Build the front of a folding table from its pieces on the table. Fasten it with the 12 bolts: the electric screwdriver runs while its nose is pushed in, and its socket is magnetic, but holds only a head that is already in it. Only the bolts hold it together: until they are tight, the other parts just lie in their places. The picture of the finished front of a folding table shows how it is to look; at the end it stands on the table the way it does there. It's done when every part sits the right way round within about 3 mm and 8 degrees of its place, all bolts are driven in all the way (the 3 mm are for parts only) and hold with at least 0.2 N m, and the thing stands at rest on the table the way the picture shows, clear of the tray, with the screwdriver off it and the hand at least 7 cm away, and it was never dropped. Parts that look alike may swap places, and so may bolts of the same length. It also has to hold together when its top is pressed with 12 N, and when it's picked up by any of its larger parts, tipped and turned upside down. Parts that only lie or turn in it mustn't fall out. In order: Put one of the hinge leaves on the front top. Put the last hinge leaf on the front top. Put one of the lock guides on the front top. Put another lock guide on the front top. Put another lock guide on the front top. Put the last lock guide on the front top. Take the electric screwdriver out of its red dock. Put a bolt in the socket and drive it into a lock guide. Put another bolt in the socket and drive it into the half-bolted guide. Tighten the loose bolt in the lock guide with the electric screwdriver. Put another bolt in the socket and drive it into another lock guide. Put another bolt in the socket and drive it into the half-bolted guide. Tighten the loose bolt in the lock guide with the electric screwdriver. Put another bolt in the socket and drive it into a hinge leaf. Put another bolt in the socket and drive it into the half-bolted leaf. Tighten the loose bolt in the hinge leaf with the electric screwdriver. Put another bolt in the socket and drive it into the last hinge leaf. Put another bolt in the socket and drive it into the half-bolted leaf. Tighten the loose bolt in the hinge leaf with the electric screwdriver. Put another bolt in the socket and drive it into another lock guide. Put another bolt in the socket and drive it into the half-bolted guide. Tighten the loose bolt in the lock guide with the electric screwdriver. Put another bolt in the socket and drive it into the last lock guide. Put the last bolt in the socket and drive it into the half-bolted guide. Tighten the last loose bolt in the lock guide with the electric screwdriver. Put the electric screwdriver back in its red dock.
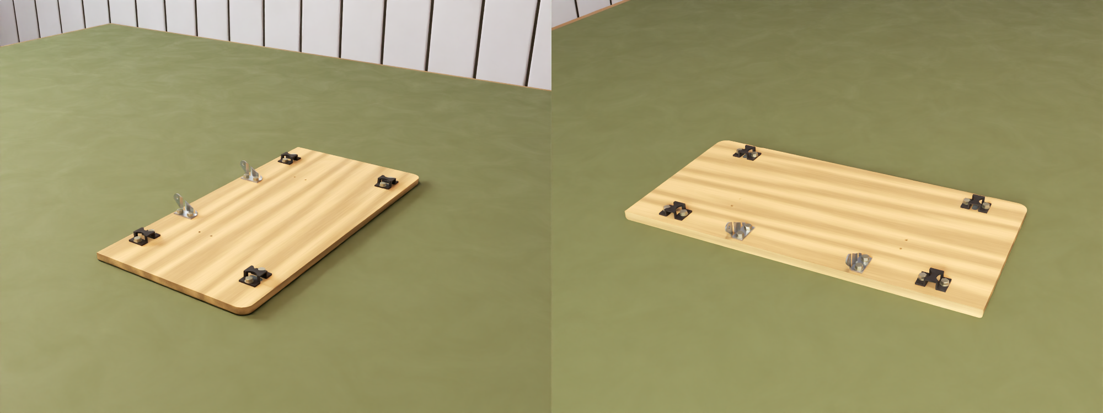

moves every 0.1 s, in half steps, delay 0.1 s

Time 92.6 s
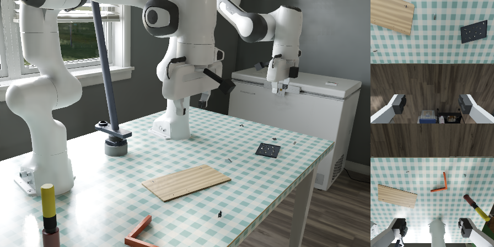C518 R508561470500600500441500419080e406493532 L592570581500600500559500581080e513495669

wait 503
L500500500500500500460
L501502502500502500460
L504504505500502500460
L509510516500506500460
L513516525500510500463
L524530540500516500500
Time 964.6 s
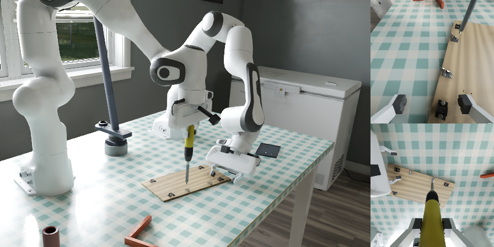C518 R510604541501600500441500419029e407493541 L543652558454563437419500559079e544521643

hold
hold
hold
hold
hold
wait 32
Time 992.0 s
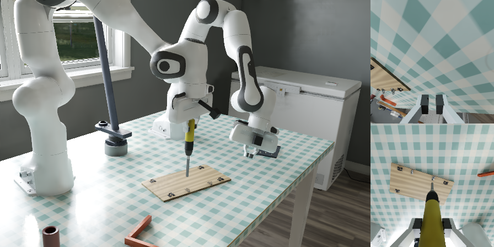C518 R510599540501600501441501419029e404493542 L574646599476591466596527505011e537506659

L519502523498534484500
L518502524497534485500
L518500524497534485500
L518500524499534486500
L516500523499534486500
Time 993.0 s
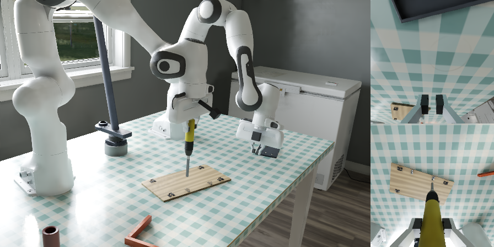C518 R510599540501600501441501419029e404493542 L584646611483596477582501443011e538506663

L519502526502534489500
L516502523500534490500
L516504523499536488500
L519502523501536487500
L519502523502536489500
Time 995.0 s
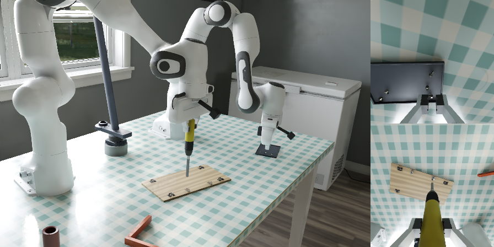C518 R510599540501600501441501419029e404493542 L602649635499600498461498408011e544507670

L507508510503518498500
L502510503
L501508502
L498506501500500500500
L500500500
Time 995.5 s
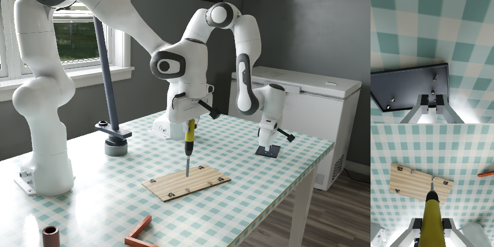C518 R510599540501600501441501419029e404493542 L603651637500600500451500413011e546509670

hold
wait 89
L500506500
L499520498
L497530500500498500500
L497522500
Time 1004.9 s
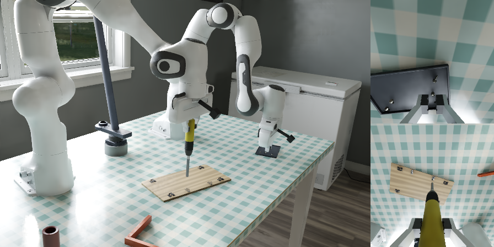C518 R510599540501600501441501419029e404493542 L603653637500600500451500413011e547510669

L500508500
hold
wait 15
L500500500500500500496
hold
hold
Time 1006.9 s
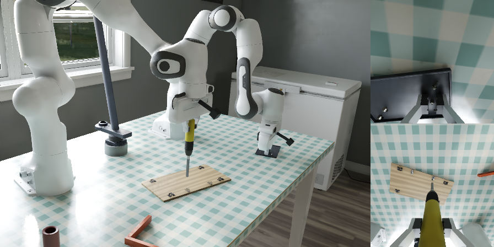C518 R510599540501600501441501419029e404493542 L603656637500600500452500413010e549512668

L500500500500500500497
hold
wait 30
L500498500
L500496500
L500492500
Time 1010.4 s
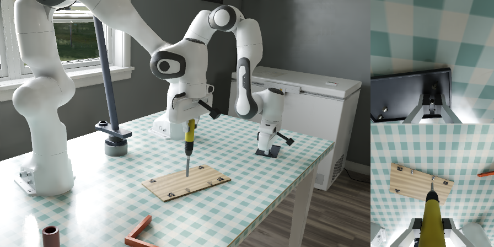C518 R510599540501600501441501419029e404493542 L603656637500600500452500413006e549512668

L501488502
L506486508
L513488518500502500500
L515498521
L511506515
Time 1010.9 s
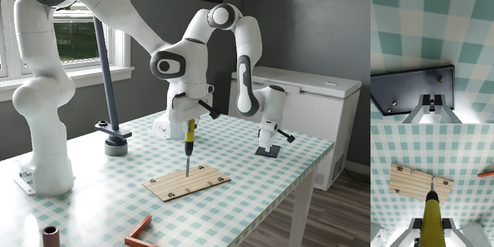C518 R510599540501600501441501419029e404493542 L605653639500600500451500413006e547510670

L505510506
L504508502
L502506499
L499502498
hold
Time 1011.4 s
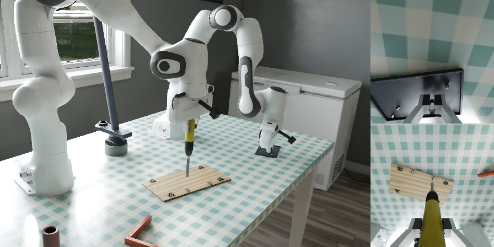C518 R510599540501600501441501419029e404493542 L606655640500600500451500413006e549511671

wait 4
L500504500
L500506500
L498506501
hold
L500502500
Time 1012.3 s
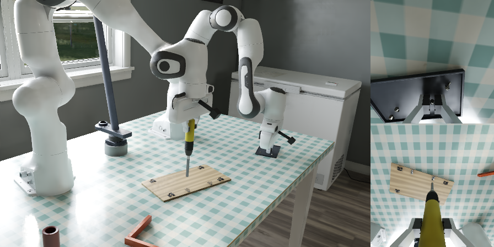C518 R510599540501600501441501419029e404493542 L606656640500600500451500413006e550512670

hold
hold
hold
L500500500500500500506
hold
hold
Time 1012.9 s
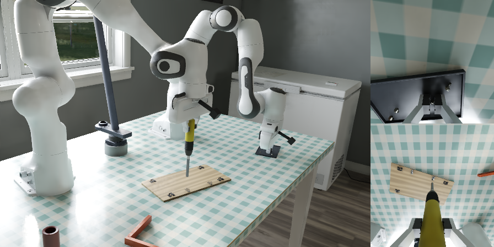C518 R510599540501600501441501419029e404493542 L606656640500600500451500413010e550512670

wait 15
L500498500
L500496500
L498492501
L497486502
L494480505
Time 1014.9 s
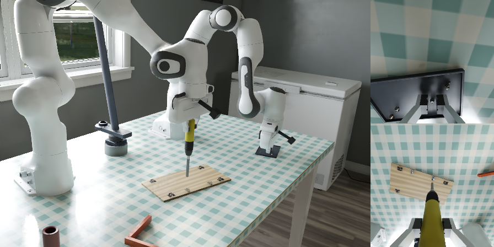C518 R510599540501600501441501419029e404493542 L605655640500600500451500413012e549511671

L486484508
L478492511500500500496
L481496508
L492496506
L497500502
